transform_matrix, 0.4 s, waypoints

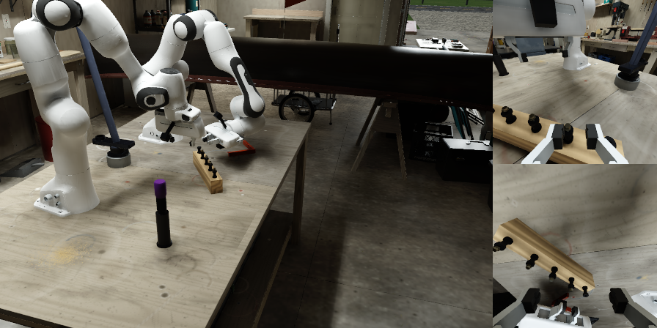R 342 -77 936, 3 17 -98, -99 15 0, 80. L 384 82 886, -61 -78 -14, -79 62 2, 25. Camera 1007 -1458 1511, -26 88 -40, 96 29 2
right matrix: -0.152 -0.988 0.030 0.342 -0.973 0.155 0.172 -0.077 -0.175 -0.003 -0.985 0.936; gripper: 0.080
left matrix: -0.075 -0.785 -0.615 0.384 -0.123 0.619 -0.776 0.082 0.990 0.017 -0.143 0.886; gripper: 0.025

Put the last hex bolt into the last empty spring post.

right matrix: -0.152 -0.988 0.030 0.342 -0.973 0.155 0.172 -0.076 -0.174 -0.003 -0.985 0.936
left matrix: 0.128 -0.923 -0.364 0.390 -0.437 0.277 -0.856 0.189 0.890 0.269 -0.368 0.885
